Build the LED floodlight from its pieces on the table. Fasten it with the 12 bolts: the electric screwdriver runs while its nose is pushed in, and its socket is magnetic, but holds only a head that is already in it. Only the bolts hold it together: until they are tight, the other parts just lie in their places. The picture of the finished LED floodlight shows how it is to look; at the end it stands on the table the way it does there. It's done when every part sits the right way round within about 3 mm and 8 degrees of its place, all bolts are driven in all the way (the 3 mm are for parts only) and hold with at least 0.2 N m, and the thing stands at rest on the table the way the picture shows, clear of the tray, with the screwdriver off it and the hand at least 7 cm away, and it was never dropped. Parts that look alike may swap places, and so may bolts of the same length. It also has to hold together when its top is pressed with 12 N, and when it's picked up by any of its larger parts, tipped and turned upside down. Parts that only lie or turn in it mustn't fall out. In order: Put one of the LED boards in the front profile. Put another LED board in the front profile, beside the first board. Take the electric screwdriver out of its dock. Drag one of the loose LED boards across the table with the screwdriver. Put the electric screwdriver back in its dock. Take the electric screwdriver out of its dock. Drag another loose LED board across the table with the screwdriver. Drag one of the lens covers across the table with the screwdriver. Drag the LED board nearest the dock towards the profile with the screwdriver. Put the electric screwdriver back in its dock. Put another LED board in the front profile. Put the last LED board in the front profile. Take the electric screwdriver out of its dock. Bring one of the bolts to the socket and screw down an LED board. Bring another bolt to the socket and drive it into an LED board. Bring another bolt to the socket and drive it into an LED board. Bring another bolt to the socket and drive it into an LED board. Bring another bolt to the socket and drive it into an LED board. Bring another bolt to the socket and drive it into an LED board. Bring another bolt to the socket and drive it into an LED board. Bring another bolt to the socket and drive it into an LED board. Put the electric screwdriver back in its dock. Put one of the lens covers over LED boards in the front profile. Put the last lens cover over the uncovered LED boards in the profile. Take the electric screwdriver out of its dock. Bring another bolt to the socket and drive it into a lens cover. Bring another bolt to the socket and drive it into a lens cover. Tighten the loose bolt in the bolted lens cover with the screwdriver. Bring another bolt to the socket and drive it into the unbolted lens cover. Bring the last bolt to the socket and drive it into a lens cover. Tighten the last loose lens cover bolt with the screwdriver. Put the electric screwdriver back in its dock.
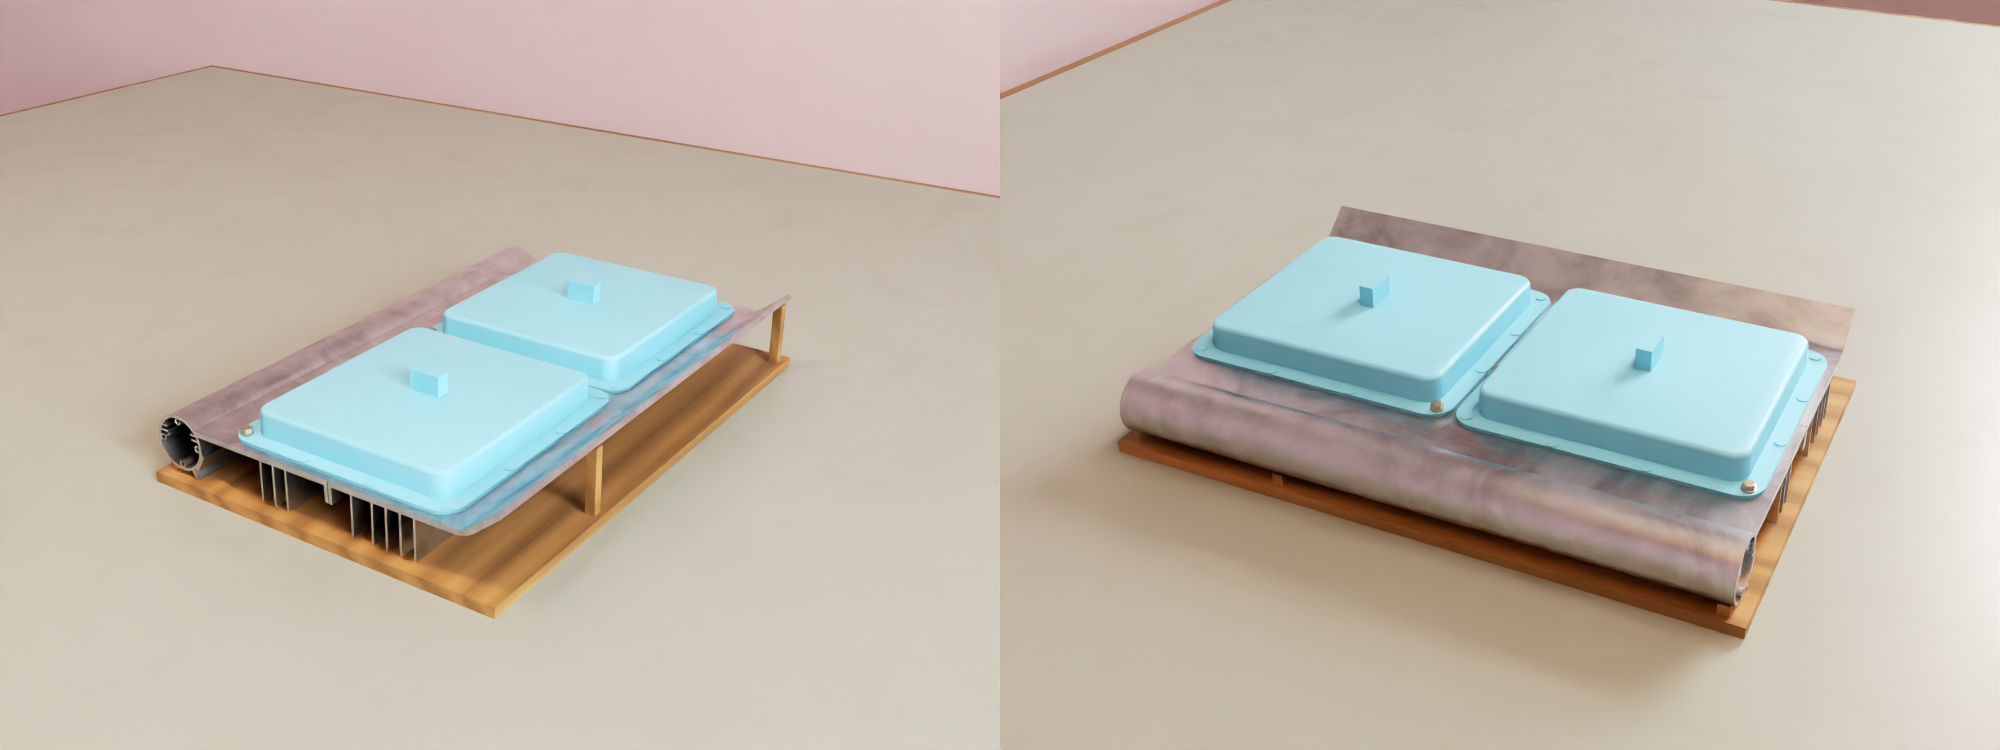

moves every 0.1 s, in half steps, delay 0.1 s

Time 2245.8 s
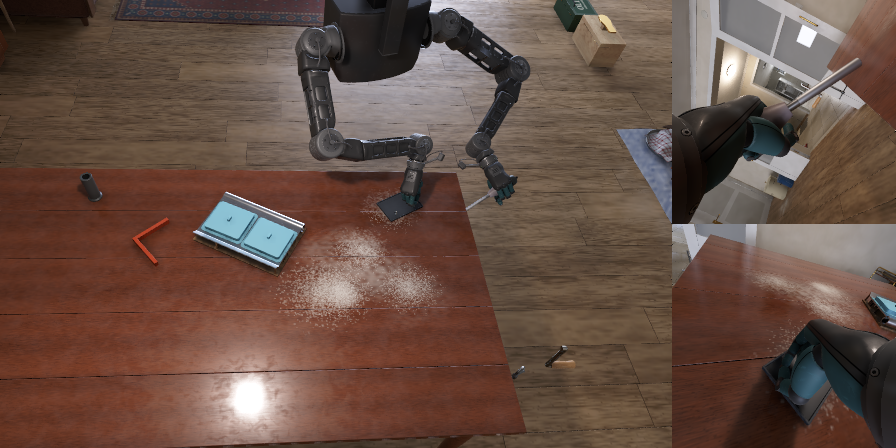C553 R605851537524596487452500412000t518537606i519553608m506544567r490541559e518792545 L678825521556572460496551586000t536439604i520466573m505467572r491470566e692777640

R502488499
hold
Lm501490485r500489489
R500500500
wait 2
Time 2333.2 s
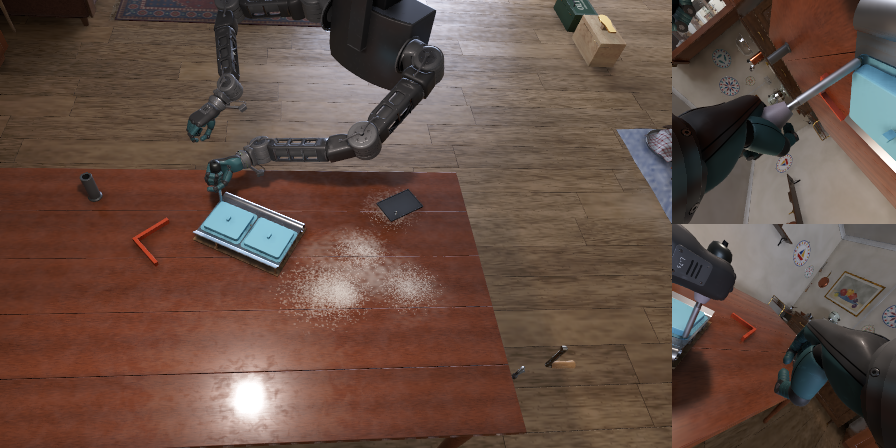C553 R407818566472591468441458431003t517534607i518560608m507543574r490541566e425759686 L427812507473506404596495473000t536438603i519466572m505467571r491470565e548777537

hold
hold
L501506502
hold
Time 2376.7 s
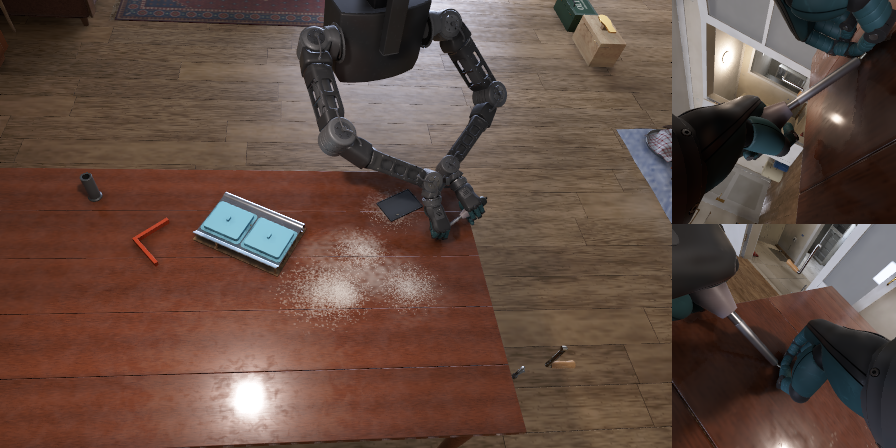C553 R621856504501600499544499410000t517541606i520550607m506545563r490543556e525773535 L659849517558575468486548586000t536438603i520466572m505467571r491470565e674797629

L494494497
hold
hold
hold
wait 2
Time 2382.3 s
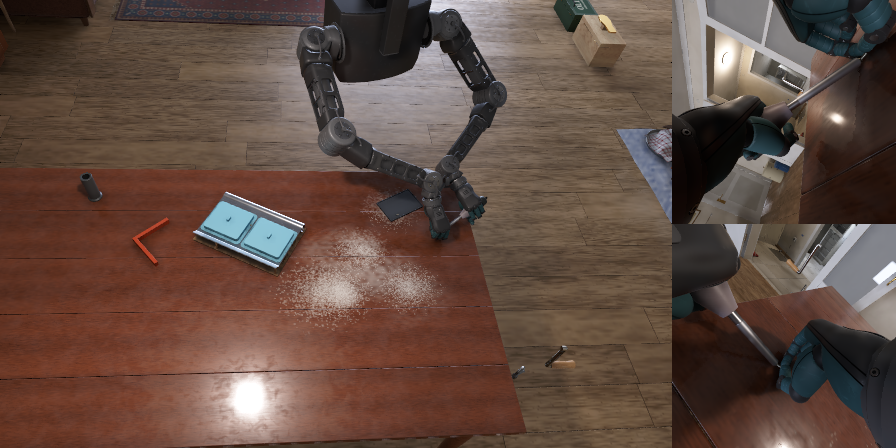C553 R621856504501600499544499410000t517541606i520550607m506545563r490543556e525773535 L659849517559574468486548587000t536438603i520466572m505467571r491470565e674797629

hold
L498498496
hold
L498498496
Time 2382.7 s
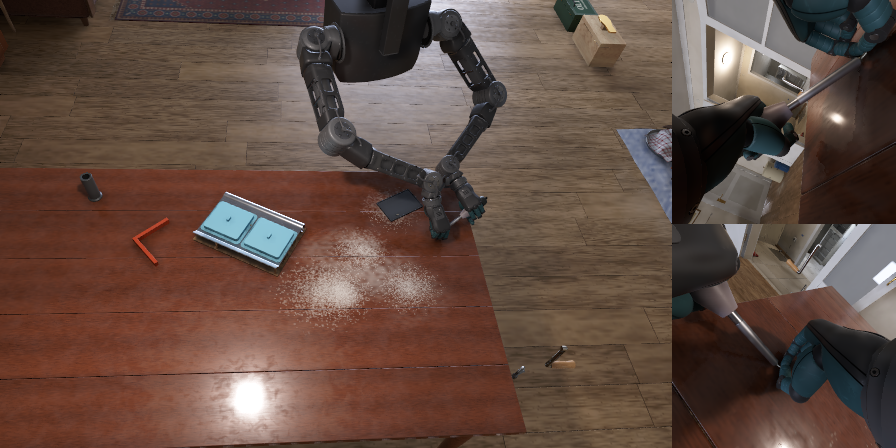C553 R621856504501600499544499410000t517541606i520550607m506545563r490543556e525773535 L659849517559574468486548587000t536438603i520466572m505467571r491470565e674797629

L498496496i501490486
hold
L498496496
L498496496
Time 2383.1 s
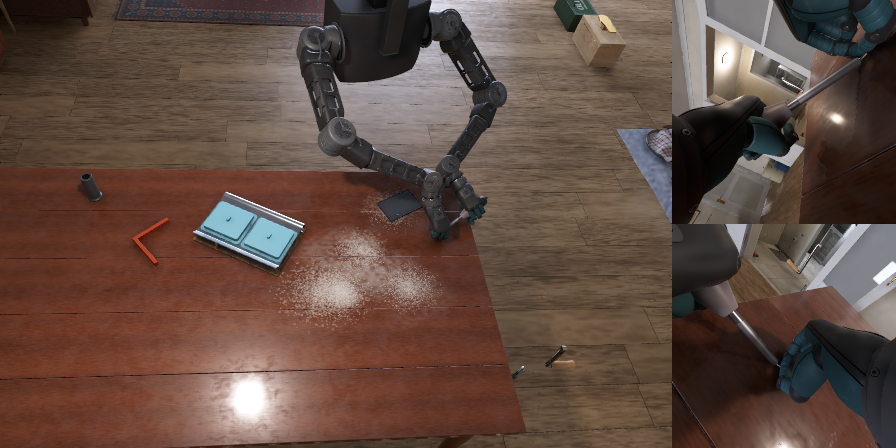C553 R621856504501600499544499410000t517541606i520550607m506545563r490543556e525773535 L659849517559574468486548587000t536438603i519466572m505467571r491470565e674797629

Lm501489490
L498496496
Rt503519487i504482486
Rt503517489i504484489m500500501 L497496499
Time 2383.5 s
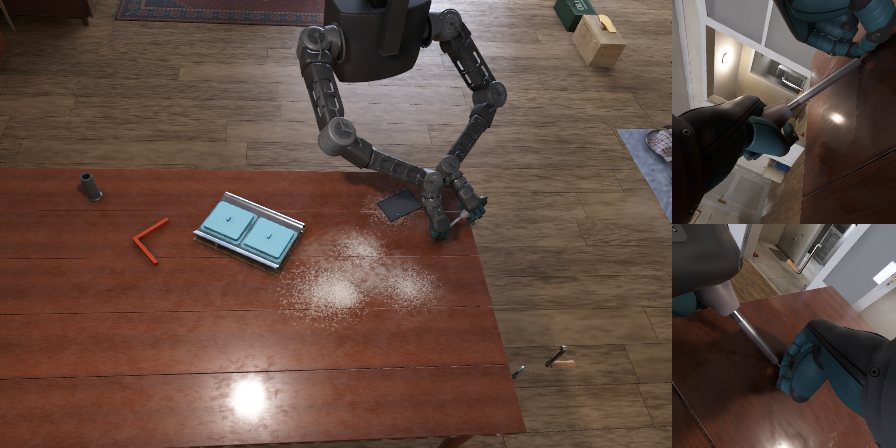C553 R621856504501600499544499410000t517541606i520550607m506545563r490543556e525773535 L659848517559574468487548587000t536438603i519465572m506467571r491470565e674797629

Rt503514491i503487491r500499501 Lm500489490
Rt502512493i502490493m500499502r500499502
Rt502513492i502489492m500499502 Li502490486
Rm500500502
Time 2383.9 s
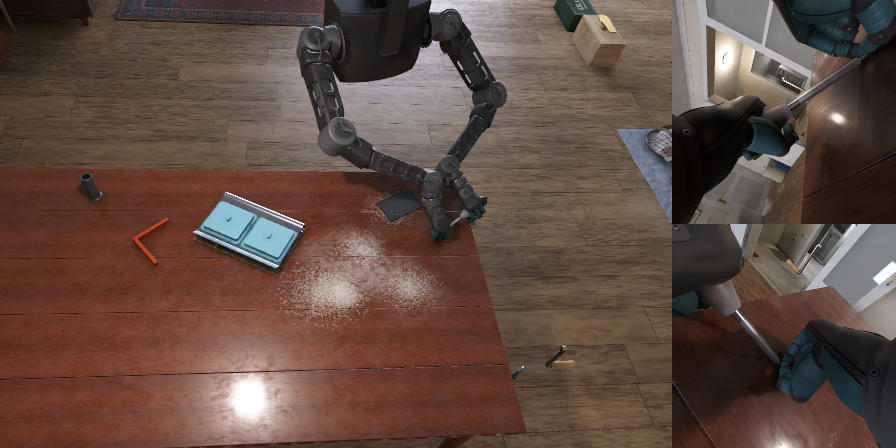C553 R621856504501600499544499410000t517541606i520550607m506544564r490542558e525773535 L659848516559574468486548586000t536438603i519465572m506467571r491470565e674797628

Rt502514491i502488491
Rt502515491
Ri502487491 Lm499489490
Rt503516490i503486490
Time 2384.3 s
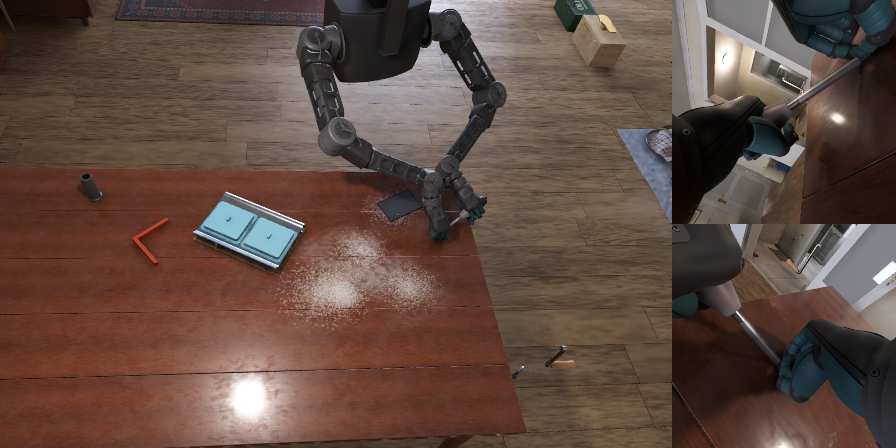C553 R621856504501600499544499410000t517541606i520550607m506545566r490542558e525773535 L659848516559574468486548586000t536438603i520465572m506467571r491470565e674797628

hold
Rt503517489i503486489m500500499
Ri503485489
Rt503518488r500500499
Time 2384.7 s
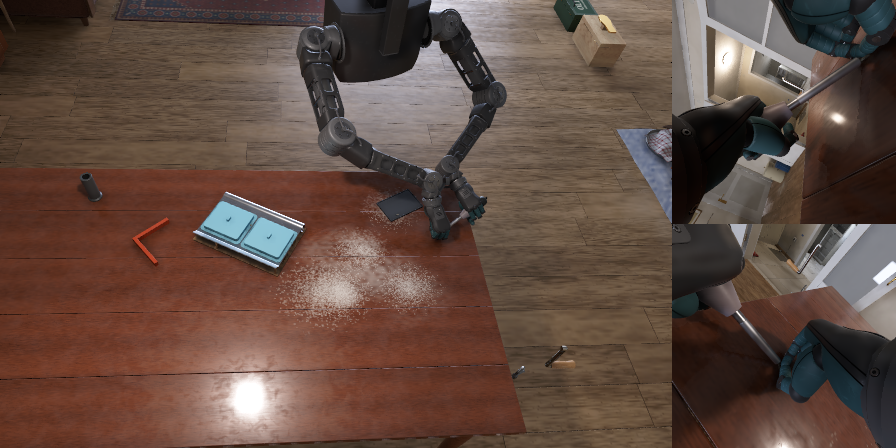C553 R621856504501600499544499410000t517541606i520550607m506545565r490542557e526773535 L659848516559574468486548586000t536438603i520465572m505467571r491470565e674797628

Ri503484488
Rt504519487i504484487m500500499
Ri504483487
Rt504520486i504483486
Ri504482486r500501499
Rt504521485i504482485m500500499
Lm500489489
hold
Ri504482485
Li501490485
Rm500501500
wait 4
Lm500489490
hold
Lr499490485
hold
hold
hold
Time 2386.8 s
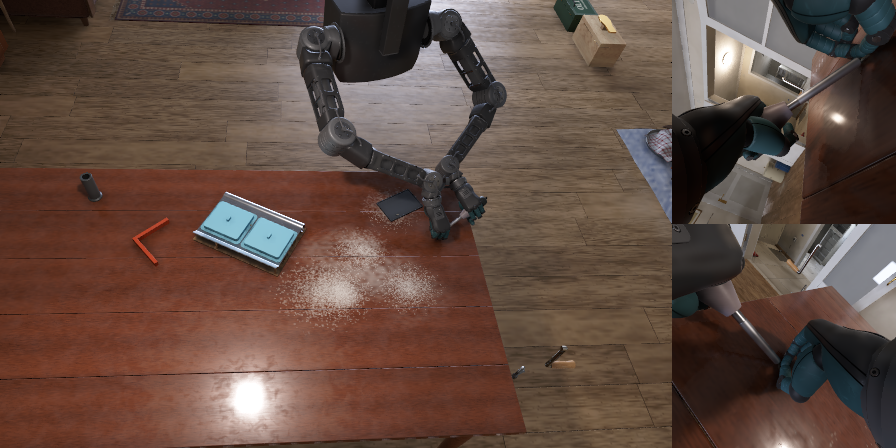C553 R621856504501600499544499410000t517541606i520550607m507545563r490543556e526773535 L659848516559574468486548586000t536438603i520466572m505467571r491470565e674797628

hold
Li502490486r499490486
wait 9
Lr500490487
hold
hold
hold
Lr499490487
hold
L500500500m500488491
L499502503
hold
L499500503m500489490
L499500503
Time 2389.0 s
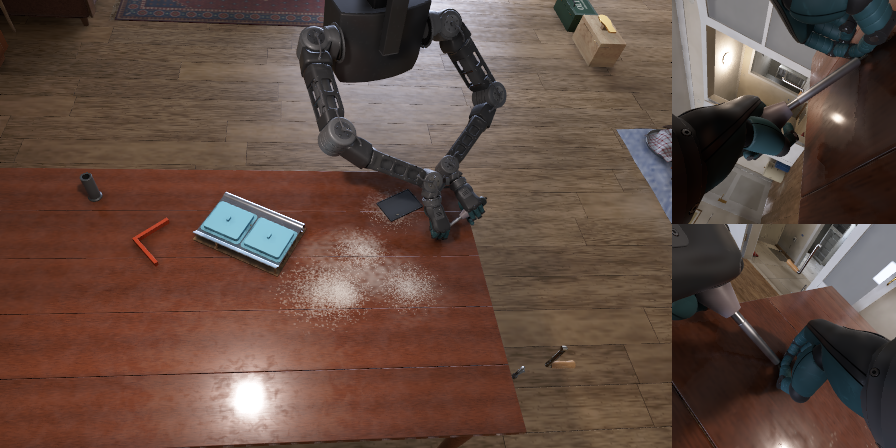C553 R621856504501600499544499410000t517541606i520550607m507545563r490543556e526773535 L659849517559574468486548586000t536438603i520465572m506466571r491470565e674797629

hold
L499500503
hold
hold
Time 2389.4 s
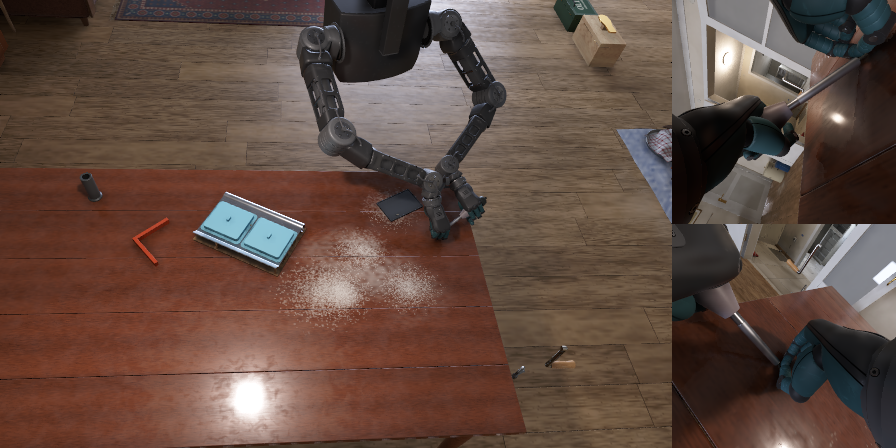C553 R621856504501600500544499410000t517541606i520550607m507545563r490543556e525773535 L659849517559574468486548586000t536438603i520465572m506466571r491470565e674797629

hold
L498498501
L498496501r499490487
hold
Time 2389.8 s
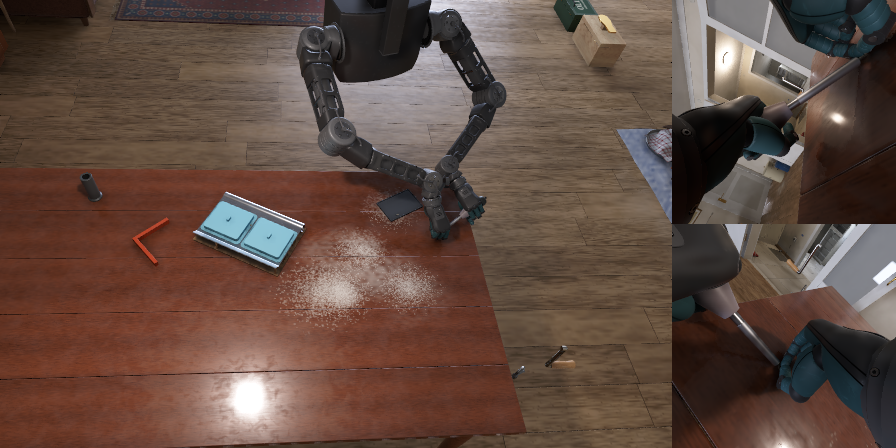C553 R621856504501600499544499410000t517541606i520550607m507545563r490543556e525773535 L659849517559574468486548586000t536438603i520465572m506466571r491470565e674797629

hold
hold
hold
Lm500489489
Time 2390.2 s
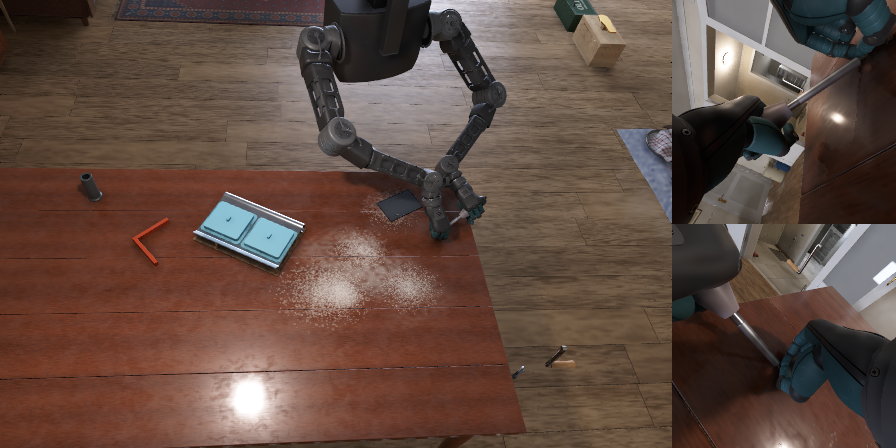C553 R621856504501600500544499410000t517541606i520550607m507545563r490543556e525773535 L659848517559574468486548586000t536438603i520465572m506467571r491470565e674797629

hold
Li501491485
hold
hold
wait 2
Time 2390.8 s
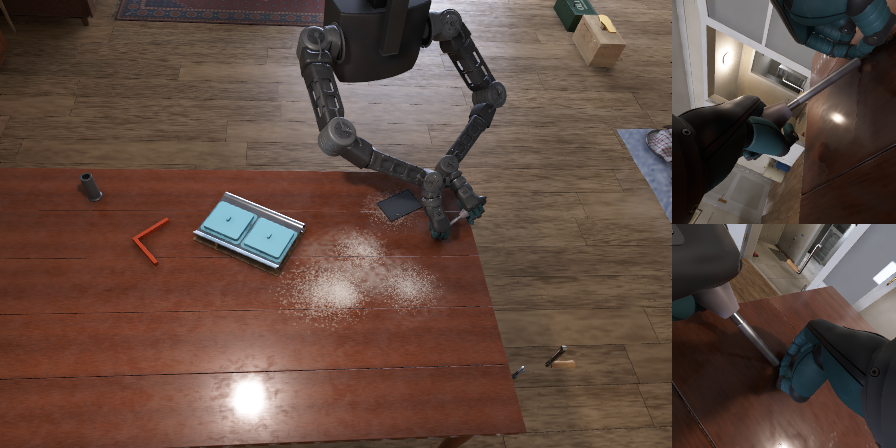C553 R621856504501600500544499410000t517541606i520550607m507545563r490543556e525773535 L659848517559574468486548586000t536438603i519466572m506467571r491470565e674797629

hold
hold
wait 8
Lm499489490
hold
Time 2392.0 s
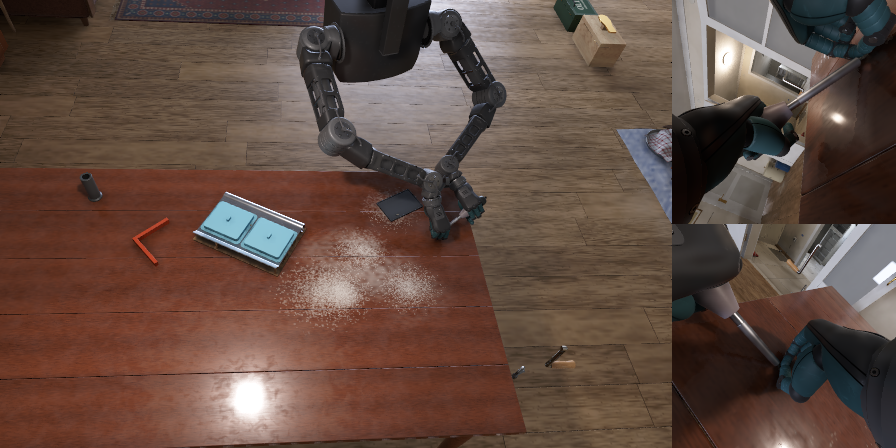C553 R621856504501600500544499410000t517541606i520550607m507545563r490543556e525773535 L659848517559574468486548586000t536438603i519466572m505467571r491470565e674797629

hold
hold
hold
Lm500489490
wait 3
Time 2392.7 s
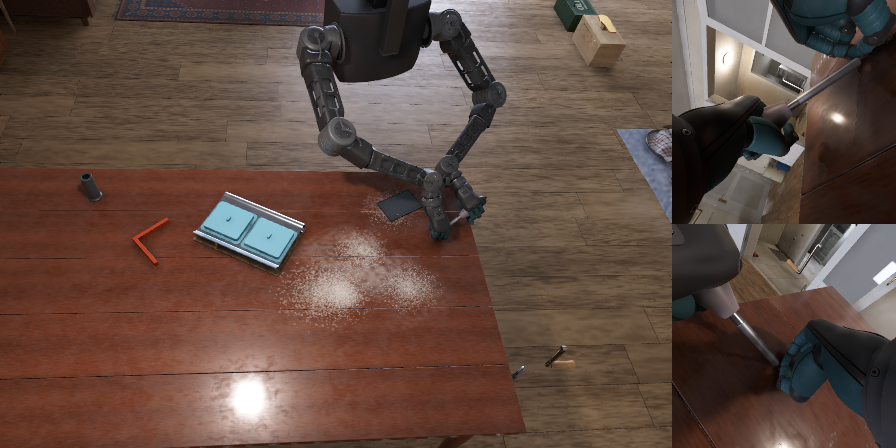C553 R621856504501600500544499410000t517541606i520550607m507545563r490543556e525773535 L659848517559574468486548586000t536438603i519466572m505467571r491470565e674797629

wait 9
Lm501489490
Li502490486
hold
hold
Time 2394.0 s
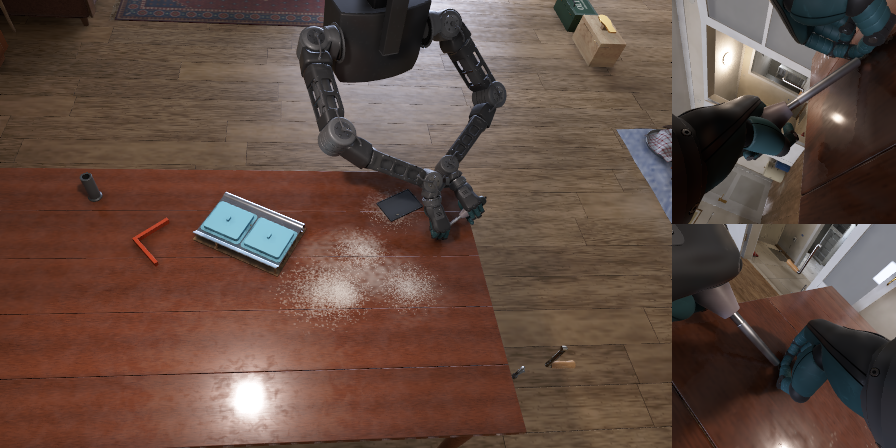C553 R621856504501600500544499410000t517541606i520550607m507545563r490543556e525773535 L659848517559574468486548586000t536438603i520465572m506467571r491470565e674797629

Lm500489490
hold
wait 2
Lm499489490
hold
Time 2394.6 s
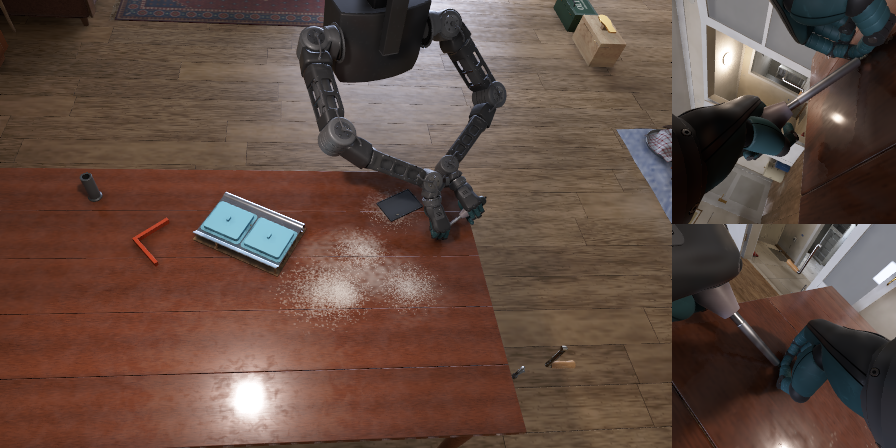C553 R621856504501600500544499410000t517541606i520550607m507545563r490543556e525773535 L659848517559574468486548586000t536438603i520465572m506467571r491470565e674797629

hold
hold
hold
L500498500
L501498502
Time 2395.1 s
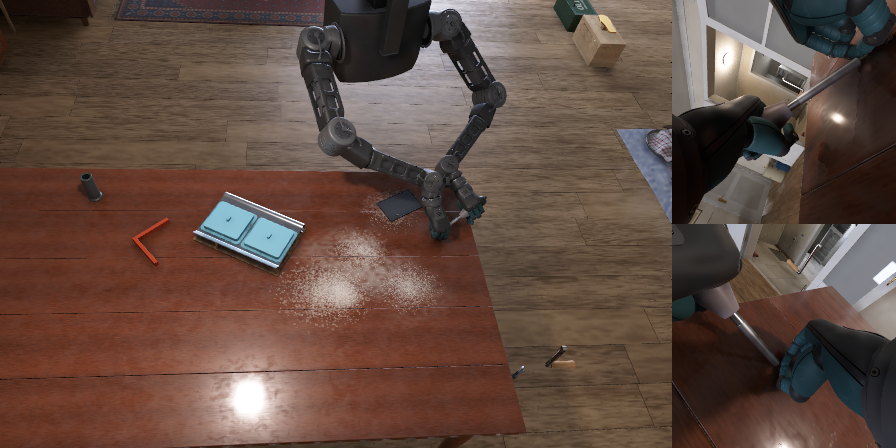C553 R621856504501600500544499410000t517541606i520550607m507545563r490543556e525773535 L659848517559574468486548586000t536438603i520465572m505467571r491470565e674797629

L504496503
R497504499 L509496504
R495504498 L512496505
R492504498 L513500507
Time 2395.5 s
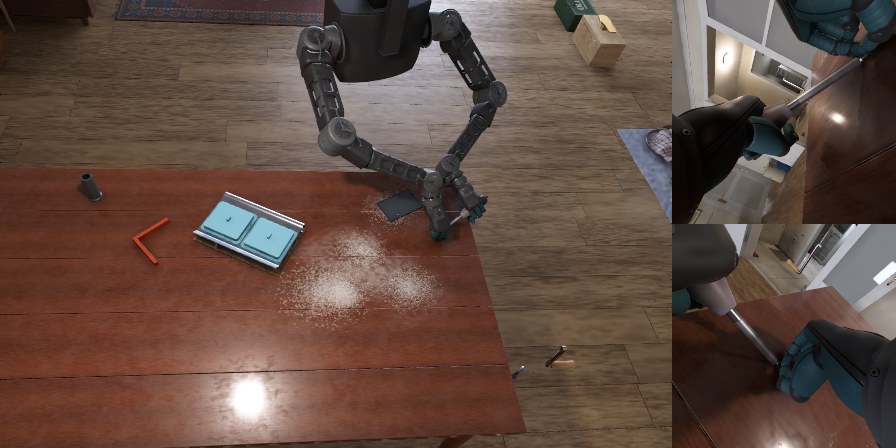C553 R621856504501600500544499410000t517541606i520550607m507545563r490543556e525773535 L660848518559574468486548586000t536438603i520465572m505467571r491470565e675797630

R489504497 L511502508
L508504507
R495504498 L506504503
L504504503m500489489
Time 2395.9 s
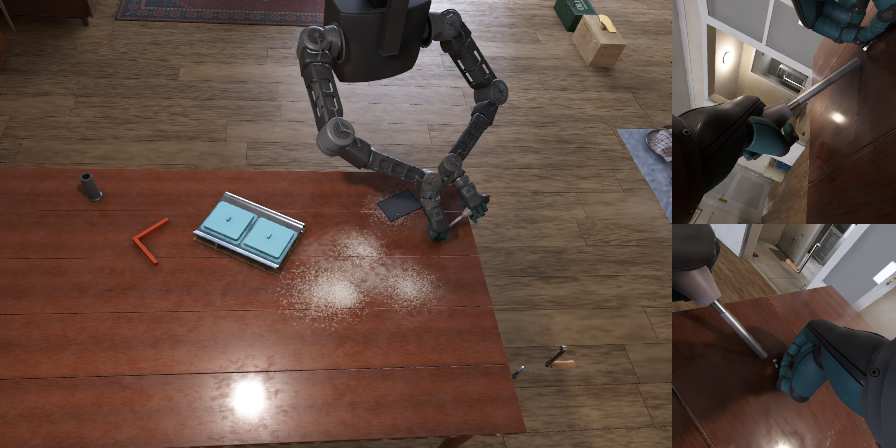C553 R620856503501600500544499410000t517541606i520550607m507545563r490543556e524773535 L662849519559574468486548586000t536438603i520465572m505467571r491470565e676796631

hold
Li501491485
L500500500502500499500
hold
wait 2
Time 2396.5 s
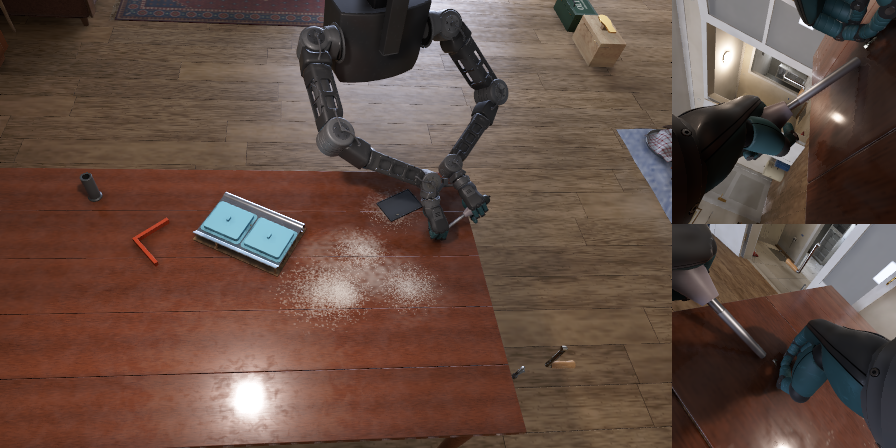C553 R620856503501600500544499410000t517541606i520550607m507545563r490543556e524773535 L663849519559574468486548586000t536438603i520465572m506467571r491470565e676796631

hold
Lm500489490
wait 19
Li502490486
hold
hold
hold
hold
hold
hold
hold
hold
hold
hold
hold
hold
hold
hold
Li501490485
hold
hold
hold
hold
hold
hold
hold
hold
R495498498 L507494501502502499500
R491490496 L522482502502506499500
R494486497 L534472500500510500500
R498490496 L538468498500510500500
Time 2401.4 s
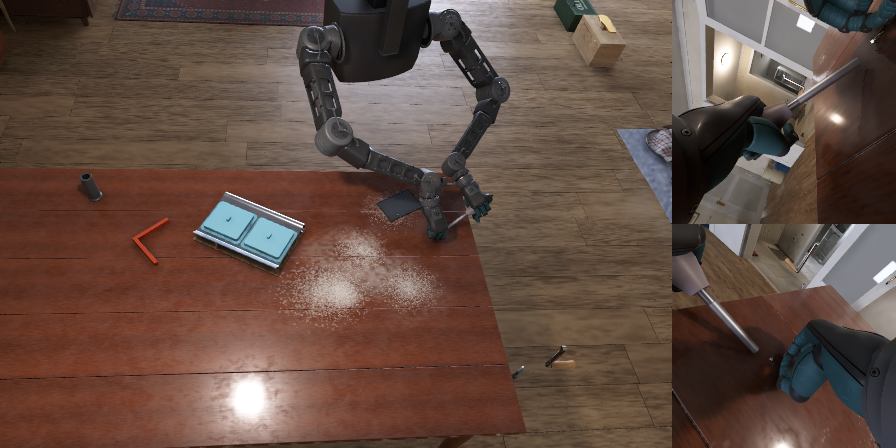C553 R619854503500600500544499410000t517541606i520550607m507545563r490543556e523772534 L666846519558574466490548587000t536438603i519466572m506467571r491470565e679793634

L529476498500508500500e525474512
R500500500 L512488501
hold
hold
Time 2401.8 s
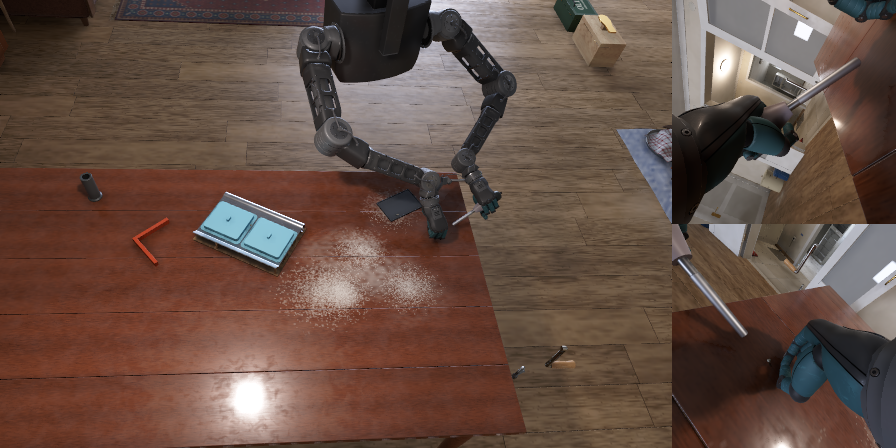C553 R619854503500600500544500410000t517541606i520550607m507545563r490543556e522772534 L670843519557574464493548587000t536438603i519466572m506467571r491470565e683790636

hold
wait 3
R500492500t503517489i503485489m500500499r500500499
R500478500501502497500t504519486i504483486e493484492
R500470500508506485500t503517488i503485488m500499500r499500500
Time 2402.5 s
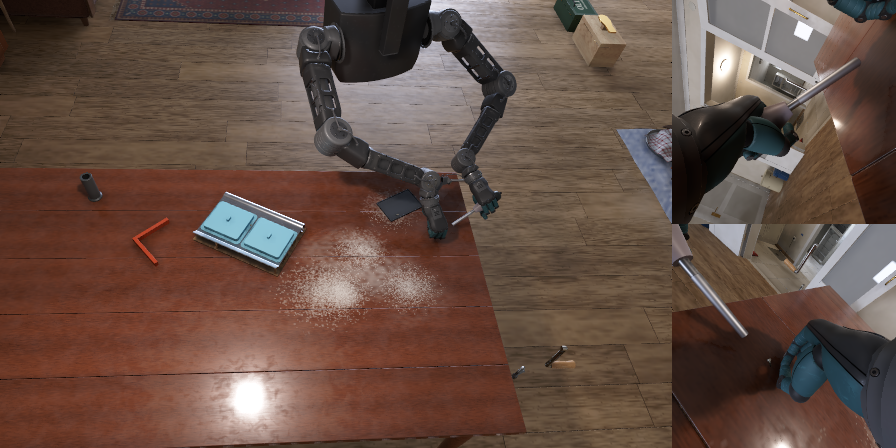C553 R619853503501600500544500410000t517541606i520550607m507545562r490543555e522771533 L670843519557574464493548587000t536438603i519466572m506467571r491470565e682790636

R496476502516514466500t502508494i501494494m500499505r500498504
R493492504518516461500t500497499i499506499m500499507r500496507 L499498498
R495510503513510473500t500493501i498510501m500498508r500499506 Li502490486
R500514500506506485500m500499507r500499506
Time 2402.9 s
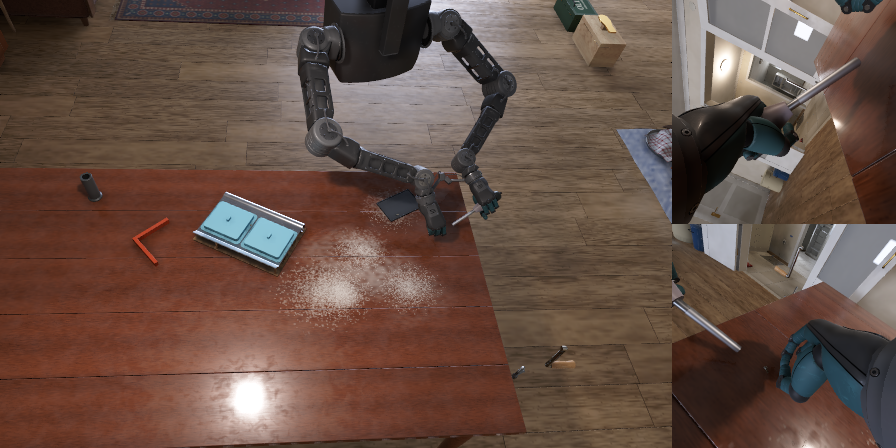C553 R619849504522597508536500407000t517540605i520553606m507544568r490540561e512774533 L670843519557574464493548587000t536438603i519465572m506467571r491470565e682790635

R502508499m500500505r500500505
hold
Rr500500501
hold
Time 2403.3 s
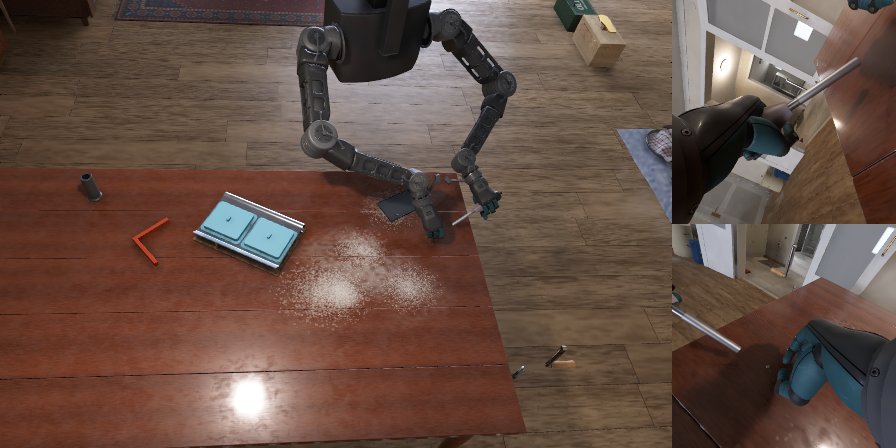C553 R619850504526596509534500406003t518534607i519560608m507543574r490540566e511775533 L670843519557574464493548587000t536438603i520465572m506467571r491470565e682790635

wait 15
Li501491485
hold
hold
R504500500
R515506503
R527514508
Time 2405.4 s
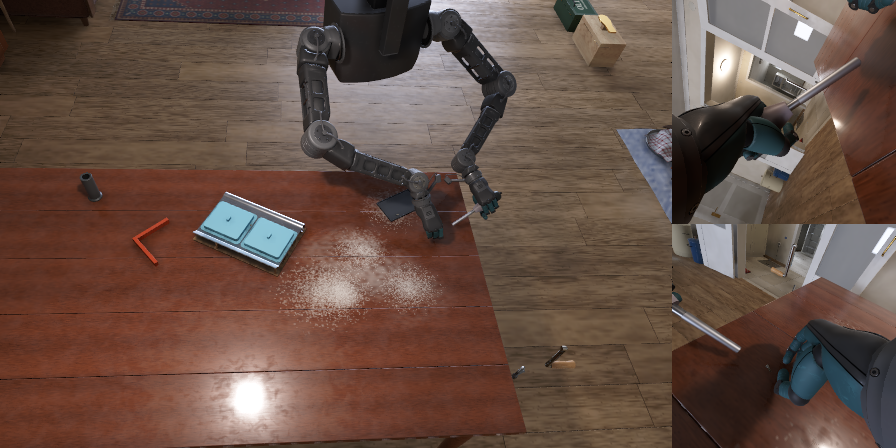C553 R619851504526596509534500406003t517534607i519560608m507543574r490540566e513776533 L670843519557574464493548587000t536438603i519466572m506467571r491470565e682790635

R525518509
R517516507e523502505
R507516501
R504516498
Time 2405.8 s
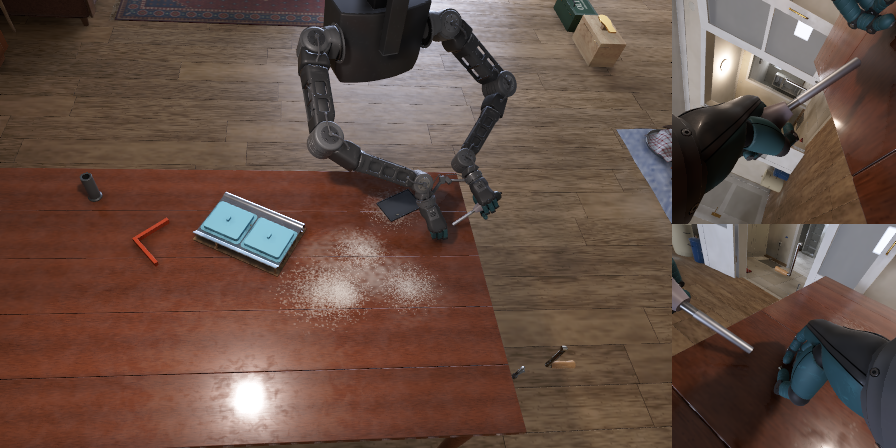C553 R624854506526596509534500406003t517534607i519560608m507543574r490540566e518777535 L670843519557574464493548587000t536438603i519466572m506467571r491470565e682790635

R500512500
hold
hold
Ri499500500
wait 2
Rt500501500i500498500 Li502490486
Rt500504500i501495500
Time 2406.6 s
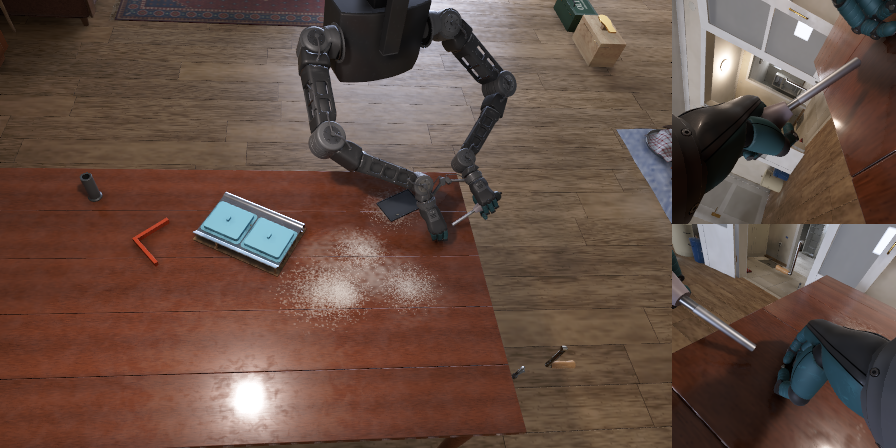C553 R624856505526596509534500406003t518534606i518560608m507543574r490540566e518777535 L670843519557574464493548587000t536438603i519466572m506467571r491470565e682790635

hold
Ri501495500
Rt500502500i500495500
Rt500497500i499500500
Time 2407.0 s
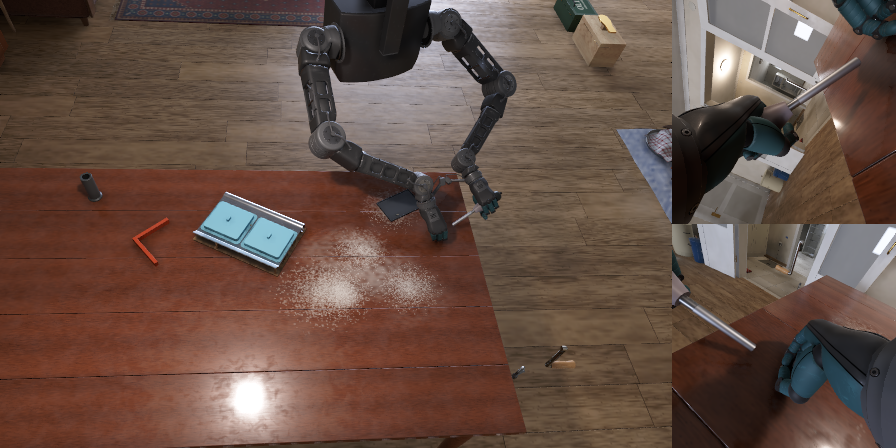C553 R624856505526596509534500406000t518538606i519554608m507543574r490540566e518777535 L670843519557574464493548587000t536438603i520465572m506467571r491470565e682790635

Rt500500499i500498499m500500498r500500498
Ri500499498m500500497r500500497
Rt500502499i500497499m500500497r500500497
R498498501m500500497r500500497
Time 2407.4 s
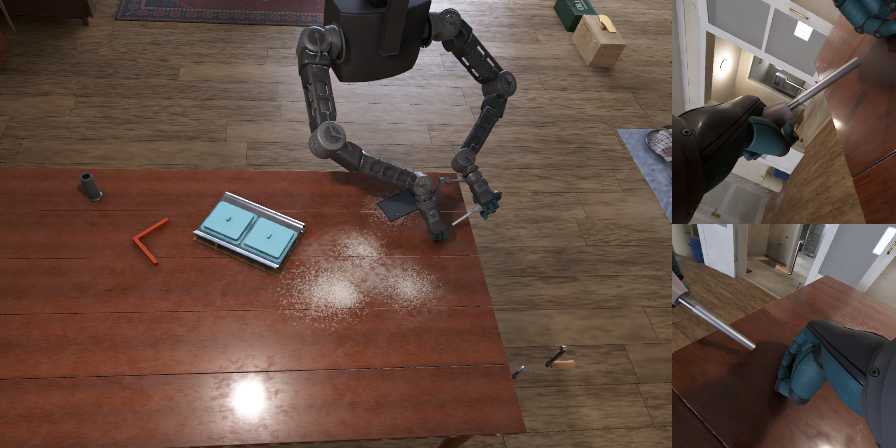C553 R624856505526596509534500406000t518537605i519554607m507544571r490540563e518778535 L670843519557574464493548587000t536438603i520465572m506467571r491470565e682790635

R500494500m500500497r500500497
R500486500t500503499m500500497
R500478500m500500497r500501498
R500478500
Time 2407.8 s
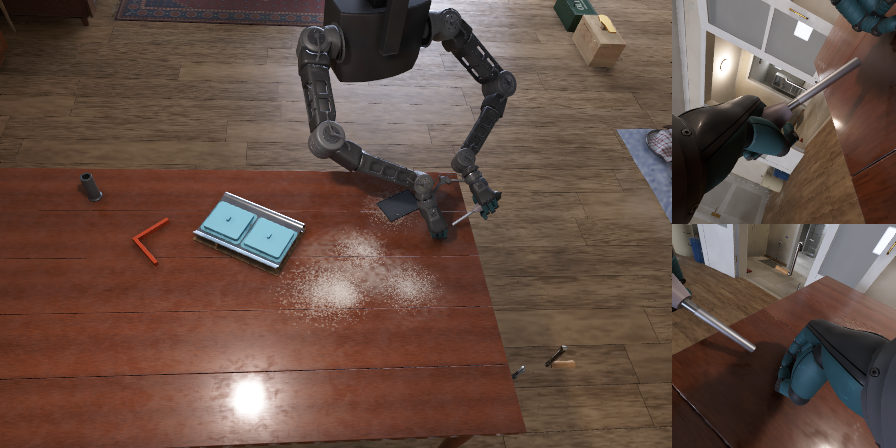C553 R624854506526596509534500406000t518537606i519553608m507544568r490540560e518777535 L670843519557574464493548587000t536438603i520465572m506467571r491470565e682790635

R502482499r500501499
R502488499r500501499
hold
hold
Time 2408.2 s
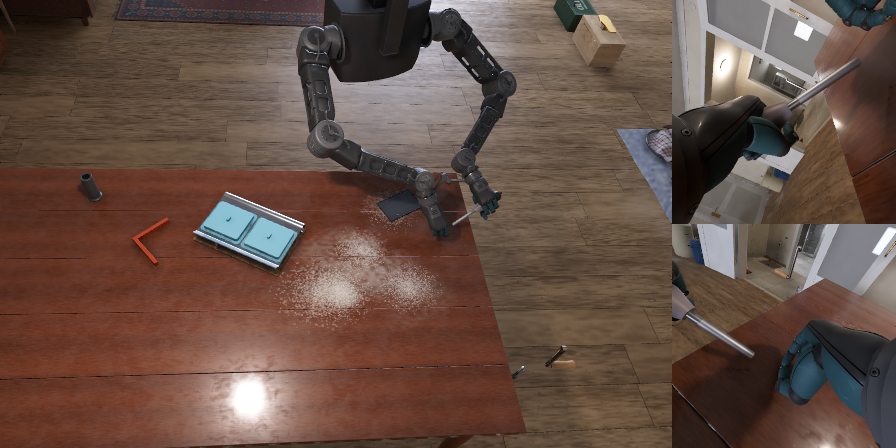C553 R624851506526596509534500406000t518537606i519553608m507544567r490542559e517775534 L670843519557574464493548587000t536438603i520465572m506467571r491470565e682790635

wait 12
R502498499500496500500
R501492497500490500500
R500496496500486500500 Li501490485
R501514497500486500500
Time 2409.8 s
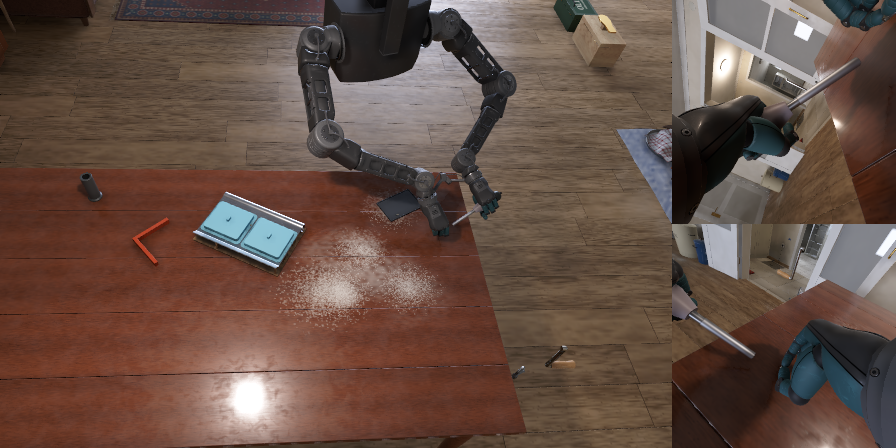C553 R624850506526596510537500407000t518537606i519553608m507544567r490542559e516775534 L670843519557574464493548587000t536438603i520465572m506467571r491470565e682790635

R501528497500490500500
R501528502
R501518502t500502499i500499499 L500490500
R500508500t500501500i500499500 L500472500
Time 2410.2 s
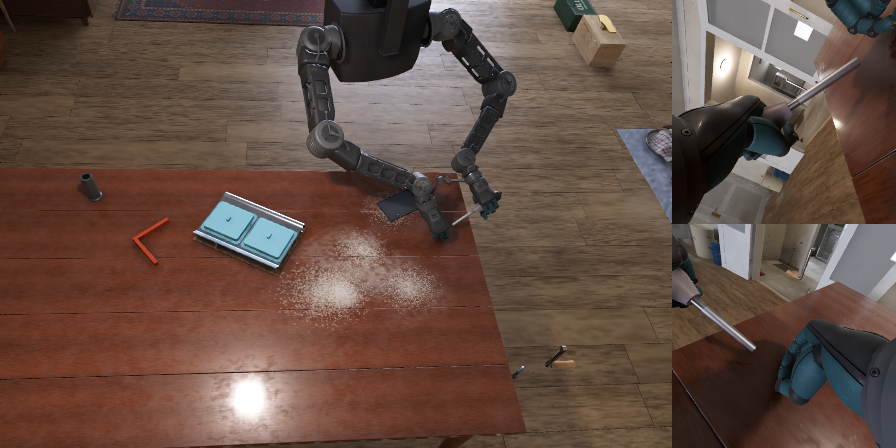C553 R624854505525596512544500410000t518537606i519553608m507544567r490542559e516776534 L670843519557574464493548587000t536438603i519466572m506467571r491470565e682790635

Rt500498500i500502500 L502452499
Rt500496500i499504500 L502438499
R499500498499500503500t500496500 L508444502
R496498497496500509500t500499500i499505500m500500502r500499503 L518466508
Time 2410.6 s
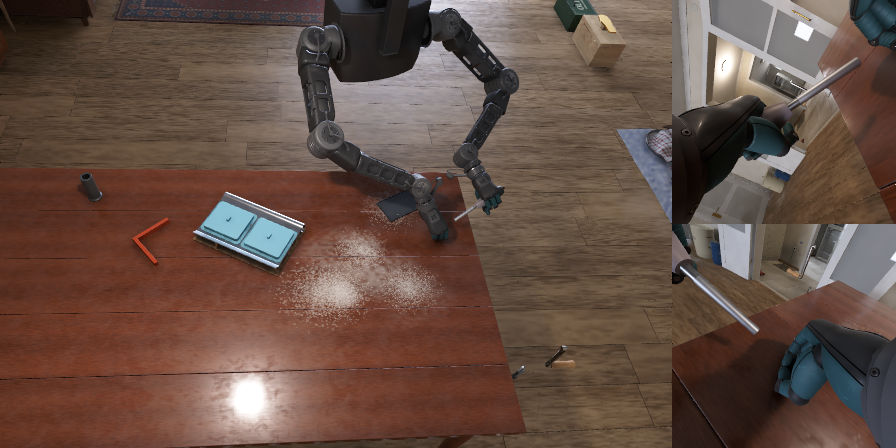C553 R624855505525596512544500410000t518535606i519555608m507544567r490542559e517777535 L670834519557574464493548587000t536438603i519466572m506467571r491470565e685787636

R493498495492500515500r500499505e513482495 L518500508
R485498494489500522500m500500502r500499505 L497538499e492510493
R481500494487500525500m500500502r500499504 L475562488
R485500497487500527500 L461562482
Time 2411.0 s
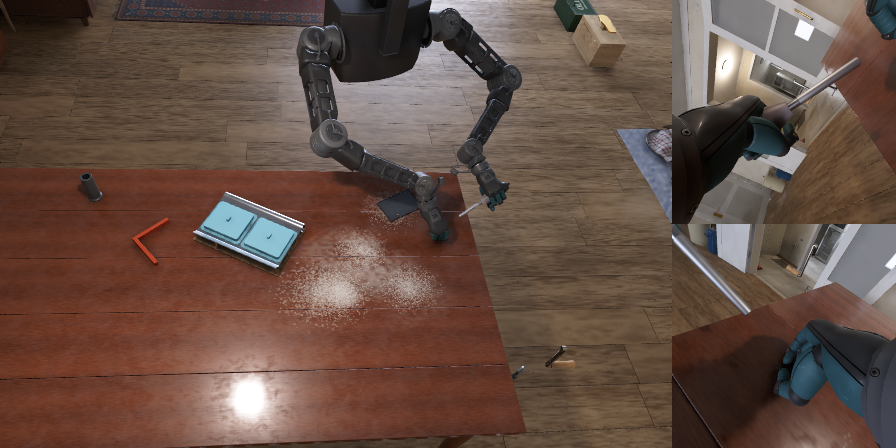C553 R621855504512599506544500410003t518534606i518560608m507544569r490541564e520773534 L672836520557574464493548588000t536438603i519466572m506467571r491470565e684788636

R493500499489500522500t500505500i501495500m499500505r500500502 L465550485
Rr500500501 L475532488m499489490
R501500497i501495500 L482522492
R501502497501500502500i500495500 L485516494
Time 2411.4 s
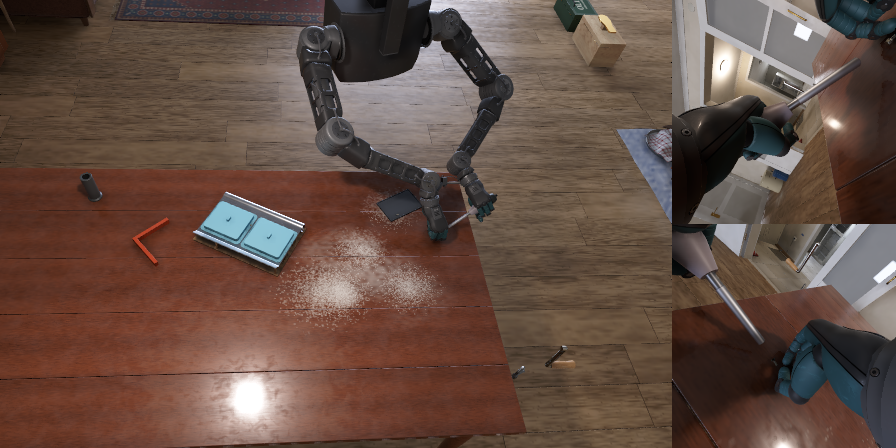C553 R619855504500600500544499410000t518538606i519556608m506543574r490540566e524772534 L665846517557574464493548587000t536438603i519466572m505467571r491470565e678794632

L488512495
R501504502t500497500i500499500 L494510497
Rt500500499i500497499m500500499r500500499 L494506497
Rt500502499m500500497r500500497 L497502499
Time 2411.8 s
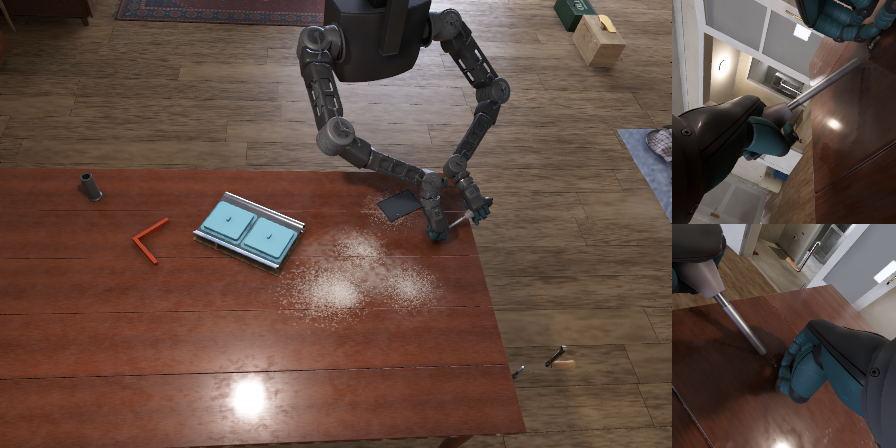C553 R619856503500600500544500410000t518538606i519553608m506543574r490540566e524772535 L663849516557574464493548587000t536438603i519466572m505467571r491470565e677795631

Rm500500497 Li502490485m500489489
Ri500498499m500500497r500500497
Ri500498499m500500497r500500497
Rt500502499m500500497r500500497
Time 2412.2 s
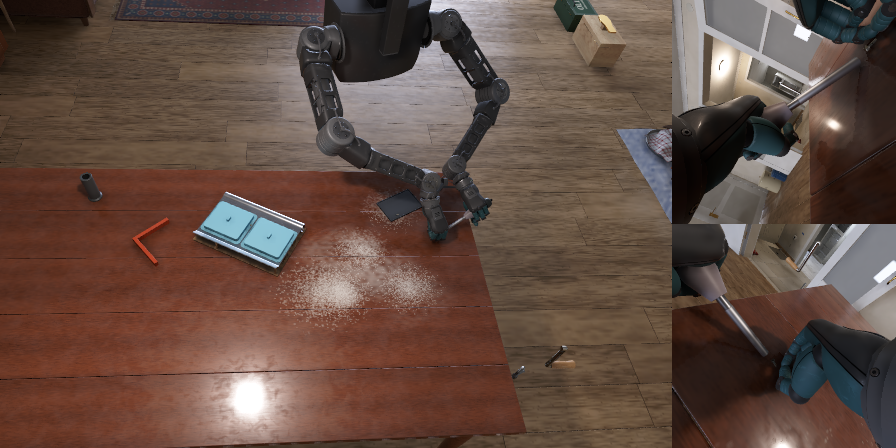C553 R619856503500600500544500410000t517539605i519551607m506543570r490540563e524772535 L663849516557574464493548587000t536438603i520466572m505467571r491470565e677795631

Rr500501498 Lm500489490
Rm500501498r500501498
Rr500501499
Rr500501499
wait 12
Li502490486
Lm501489490
hold
hold
hold
